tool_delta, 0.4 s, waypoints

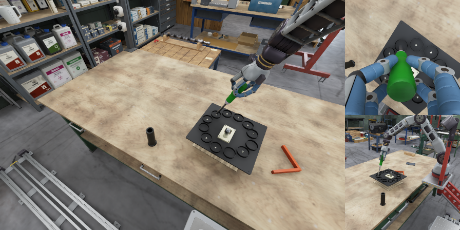R 286 409 504, -22 96 17, 98 22 3, 11, tips 21 -14 144, 18 13 144, -18 4 141, -18 -5 142. Base. Head 30 48. Camera 684, 0 74 67, 100 0 0

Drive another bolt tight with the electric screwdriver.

R499501500500500500489t497526485i500461474m500471478r500531477 B500500500
